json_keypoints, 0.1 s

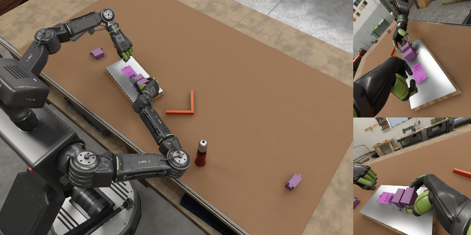R 528 10 832, 20 80 -57, 97 -24 -1, 46, tips 16 14 124, 24 76 125, 6 76 125, -10 43 56, -21 42 51. L 575 191 843, -1 -5 -100, 21 98 -5, 5, tips 17 -33 106, 18 -62 108, 6 -44 74, -10 -40 66, -21 -39 60. Base. Camera -32 -666 1863, 42 35 -84, 64 -77 0
{"right": {"points": [505.0, -85.5, 900.8, 496.3, 18.1, 832.3, 560.5, 2.0, 831.8], "thumb": [15.7, 14.4, 124.3], "index": [23.6, 75.6, 125.2], "middle": [6.4, 75.6, 124.9], "ring": [-10.0, 43.4, 55.8], "little": [-21.5, 41.5, 50.9]}, "left": {"points": [576.0, 197.3, 962.7, 577.8, 203.4, 842.2, 572.5, 179.2, 843.4], "thumb": [17.0, -32.8, 105.9], "index": [18.2, -61.6, 107.8], "middle": [6.4, -43.8, 74.0], "ring": [-9.8, -40.1, 66.1], "little": [-21.4, -38.9, 59.6]}, "base": [0.0, 0.0, 0.000]}

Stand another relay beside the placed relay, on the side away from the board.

{"right": {"points": [505.4, -84.0, 897.3, 503.8, 17.8, 828.8, 553.9, 5.2, 828.3], "thumb": [16.1, 28.2, 122.3], "index": [23.1, 69.7, 124.3], "middle": [6.2, 69.2, 123.3], "ring": [-10.2, 43.7, 55.6], "little": [-21.1, 41.5, 50.9]}, "left": {"points": [576.0, 197.3, 962.7, 577.9, 203.6, 842.3, 572.5, 179.0, 843.5], "thumb": [17.0, -32.9, 106.0], "index": [17.7, -61.0, 107.6], "middle": [6.4, -44.0, 73.6], "ring": [-9.7, -40.1, 65.6], "little": [-21.3, -38.9, 59.3]}, "base": [-0.1, 0.0, 0.000]}
